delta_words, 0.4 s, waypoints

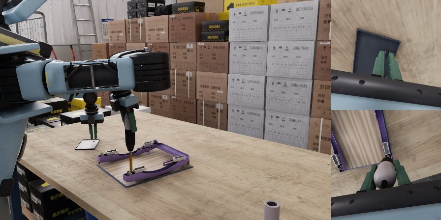R -129 299 1075, 17 98 12, 57 1 -82, 35. L -380 481 1568, 0 100 0, 100 0 8, 8. Base. Camera 514, 0 22 98, 100 2 0

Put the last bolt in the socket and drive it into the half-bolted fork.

R left 19 up 44 away 58 ccw 7 close 35 L left 1 down 1 away 2 tipaway 1 ccw 28 tipright 1 open 1 B500500500
